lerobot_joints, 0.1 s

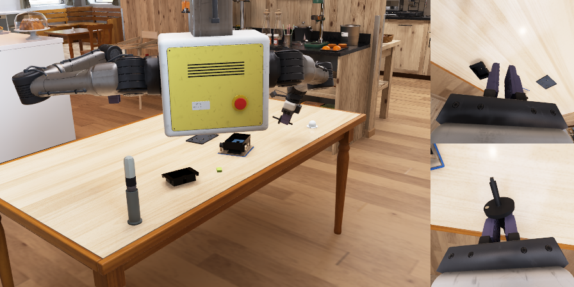R joints 72 40 -93 43 107 -62 117, 665 -421 100, 15 26 -96, 87 -50 0, 12. L joints 69 66 -63 121 87 -101 -47, 429 330 308, 0 0 -100, 98 -17 0, 14. Torso joints 372. Base. Camera -1300 159 733, 93 -12 -34, -13 -99 -3
{"right_j1.pos": 72.2, "right_j2.pos": 39.9, "right_j3.pos": -92.7, "right_j4.pos": 43.0, "right_j5.pos": 107.3, "right_j6.pos": -61.9, "right_j7.pos": 116.5, "right_grip.pos": 13, "left_j1.pos": 69.5, "left_j2.pos": 66.3, "left_j3.pos": -63.3, "left_j4.pos": 121.2, "left_j5.pos": 87.0, "left_j6.pos": -100.6, "left_j7.pos": -47.3, "left_grip.pos": 15, "t1.pos": 372.0, "forward.pos": 0.0, "left.pos": 0.0, "turn_left.pos": 0.0}

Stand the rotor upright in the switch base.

{"right_j1.pos": 72.3, "right_j2.pos": 40.2, "right_j3.pos": -93.7, "right_j4.pos": 43.6, "right_j5.pos": 107.9, "right_j6.pos": -61.1, "right_j7.pos": 116.7, "right_grip.pos": 0, "left_j1.pos": 70.0, "left_j2.pos": 66.4, "left_j3.pos": -64.2, "left_j4.pos": 121.2, "left_j5.pos": 87.1, "left_j6.pos": -100.2, "left_j7.pos": -47.3, "left_grip.pos": 15, "t1.pos": 399.5, "forward.pos": -0.2, "left.pos": -0.1, "turn_left.pos": 0.0}
